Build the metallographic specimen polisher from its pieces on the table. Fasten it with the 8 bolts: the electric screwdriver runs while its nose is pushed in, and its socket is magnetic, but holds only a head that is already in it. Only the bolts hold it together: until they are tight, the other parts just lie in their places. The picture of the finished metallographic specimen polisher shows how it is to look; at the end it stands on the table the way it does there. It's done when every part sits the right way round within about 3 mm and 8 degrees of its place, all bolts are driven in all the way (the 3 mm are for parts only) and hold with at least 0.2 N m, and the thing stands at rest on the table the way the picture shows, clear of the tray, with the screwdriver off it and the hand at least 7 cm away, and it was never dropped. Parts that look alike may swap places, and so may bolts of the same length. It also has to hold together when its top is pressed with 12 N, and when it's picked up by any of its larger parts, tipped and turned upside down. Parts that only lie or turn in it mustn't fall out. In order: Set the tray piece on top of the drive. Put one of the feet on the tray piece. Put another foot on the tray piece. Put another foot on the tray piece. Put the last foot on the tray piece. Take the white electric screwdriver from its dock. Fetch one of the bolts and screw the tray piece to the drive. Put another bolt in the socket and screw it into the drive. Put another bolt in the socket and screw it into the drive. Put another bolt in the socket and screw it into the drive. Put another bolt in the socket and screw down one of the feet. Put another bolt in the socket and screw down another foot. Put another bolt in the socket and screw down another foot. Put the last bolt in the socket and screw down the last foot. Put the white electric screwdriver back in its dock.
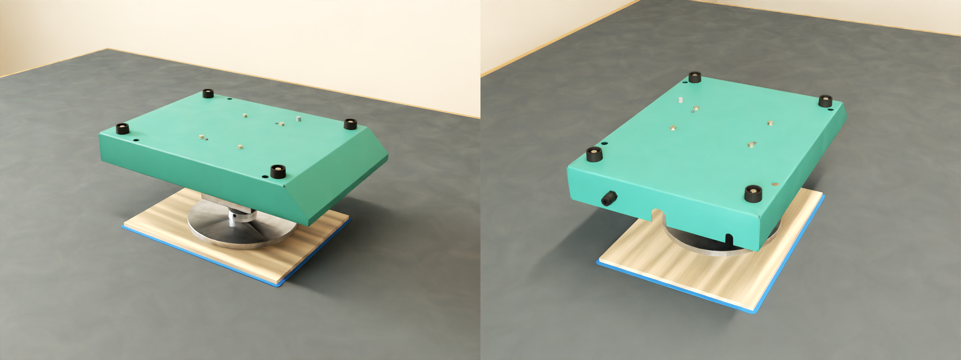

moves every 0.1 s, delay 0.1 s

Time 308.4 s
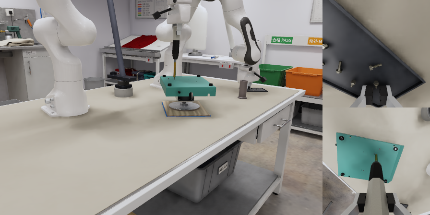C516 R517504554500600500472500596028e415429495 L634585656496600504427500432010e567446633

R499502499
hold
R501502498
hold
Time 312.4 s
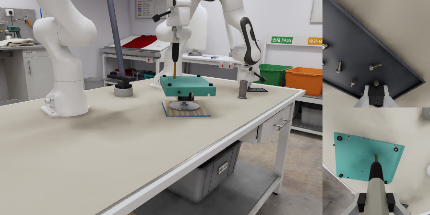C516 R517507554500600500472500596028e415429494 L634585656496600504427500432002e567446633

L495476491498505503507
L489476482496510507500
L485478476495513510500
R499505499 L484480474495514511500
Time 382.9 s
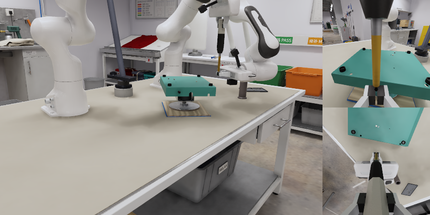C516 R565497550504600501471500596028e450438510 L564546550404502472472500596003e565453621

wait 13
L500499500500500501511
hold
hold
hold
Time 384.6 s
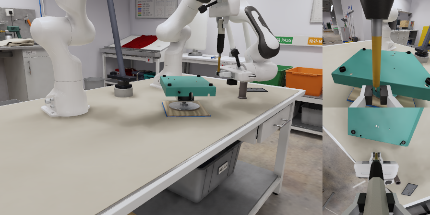C516 R565497550504600501471500596028e450438510 L564546550404501472472500596013e566454621

L502503501
L507506503
L515506505
L524504507
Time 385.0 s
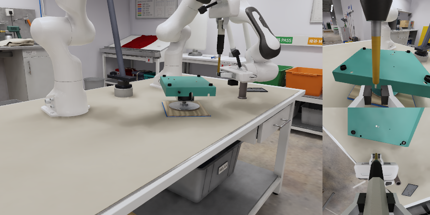C516 R565498550504600501471500596028e450438510 L566547550404501472472500596014e566454621

R495499501 L528501511499500498497
R486499504 L529497517497500494500
R473498508 L528494523494501489500
R460498511 L526493528493501485500
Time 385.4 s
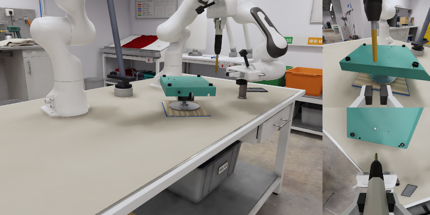C516 R561498551504600501472500596028e447436510 L578547556404506471472504596011e570456623

R456499510 L522493530493502484500
R459500509 L519494528493502485500
R465504507499500502500 L517495525494502486500
R477506506499500501500e471493554 L518496526494503486503
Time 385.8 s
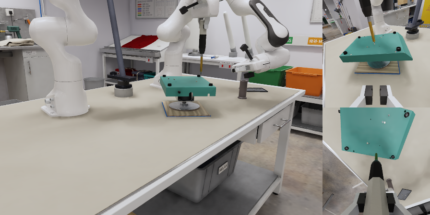C516 R544498555504600502471500596028e429426522 L587544568407524472476520595011e567449629

R489507503 L521497529493504484500
R496504500 L523499532493504483500
R498503502 L523500532493505483497
R499501501 L522502531494506483497
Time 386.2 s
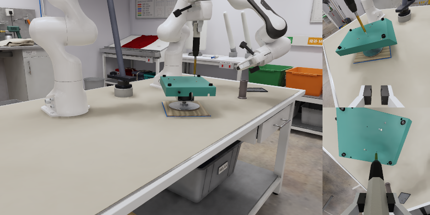C516 R539501556504600501471500596028e422424536 L595543579412539473486533593014e564442635

L521503530494506483500
R500500500 L523503530494506483500
L523504531495507483500
L523505531495508483500
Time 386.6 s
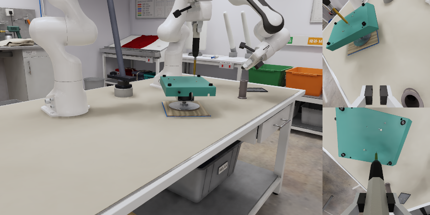C516 R539502556504600501471500596028e422424536 L605545594423559475505544590011e560438641

L523506530495508483500
L524508530496508483500
L524508530497509483503
L523510530497509484500
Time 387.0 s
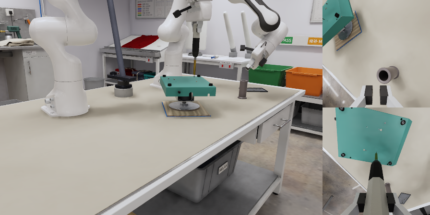C516 R539502556504600501471500596028e422424536 L615547607437575479527546584011e558434645

L522511530497510484500
L522513532497510484500
L522513533498510484503e497498503
L523515533499510484503
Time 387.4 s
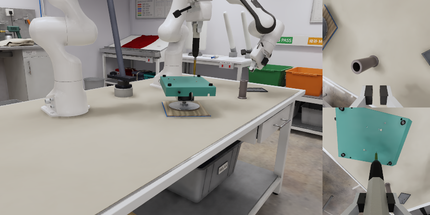C516 R539502556504600501471500596028e422424536 L625552620453586483549542576011e557433648

L523516531499511484503
L523518531500511484497
L524518529500511484500
L524520530501511484500
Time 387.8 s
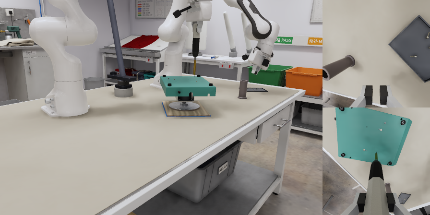C516 R539502556504600501471500596028e422424536 L633558632469594487567531568010e558433649

L523521531501511484500
L522523531502511485500
L522525531503511485500
L519526526502509487503
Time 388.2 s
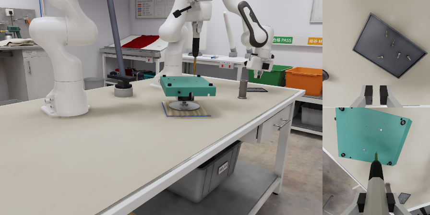C516 R539502556504600501471500596028e421424536 L644567647491599493584512553010e562436650

L515525520502507491500
L509522511501504495500
L504517503500501497497
L501511500
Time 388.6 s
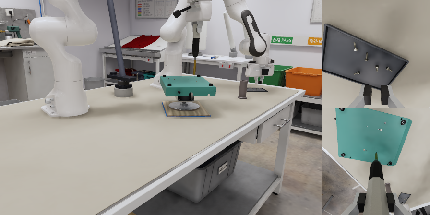C516 R539502556504600501471500596028e421424536 L650577654501600495589501545013e570442650

L500507499
L500504500
L499502500
hold
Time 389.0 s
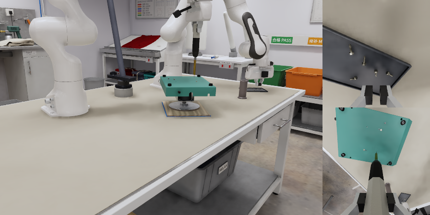C516 R539502556504600501471500596028e422424536 L650580654502600495589500546010e572444650

L500500500500500500503
L500500500
L500500500500500500497
hold
hold
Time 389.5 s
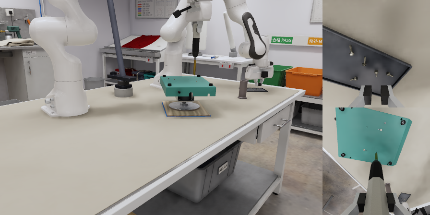C516 R539502556504600501471500596028e422424536 L649580654502600495589500546013e572444650

L500500500500500500507
hold
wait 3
L500500500500500500503
hold
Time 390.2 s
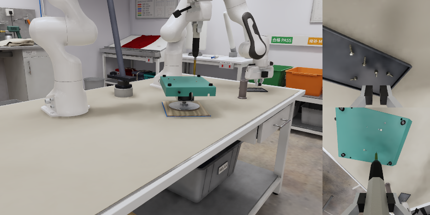C516 R539502556504600501471500596028e422424536 L650580654502600495589500546010e572444650

L500500500500500500497
hold
hold
hold
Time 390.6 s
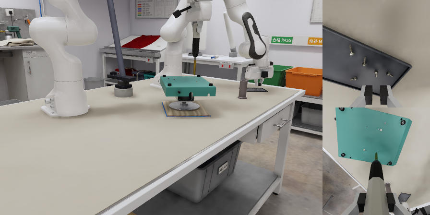C516 R539502556504600501471500596028e422424536 L650580654502600495589500546010e572444650

hold
hold
hold
L500500500500500500503
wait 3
L500500500500500500497
hold
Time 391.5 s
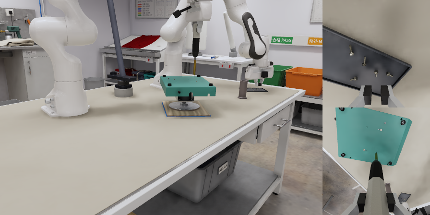C516 R539502556504600501471500596028e422424536 L650580654502600495589500546013e572444650

hold
L500500500500500500497
hold
hold
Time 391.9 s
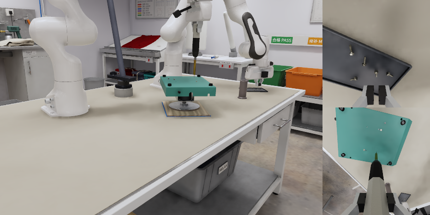C516 R539502556504600501471500596028e422424536 L650580654502600495589500546007e572444650

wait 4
R500501500 L500503500
R500505500 L500507500500501500500
R500507500 L499511500
R500505500 L499511500
R501502500 L499508501
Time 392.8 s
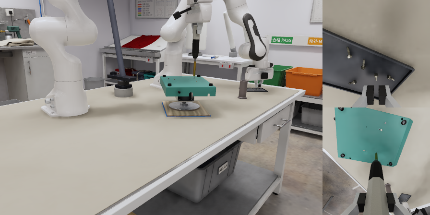C516 R539504556504600501472500596028e422424535 L649582654502600495589500545007e574445650

R501502500 L500504501
L500503500
hold
R501501500 L500501500
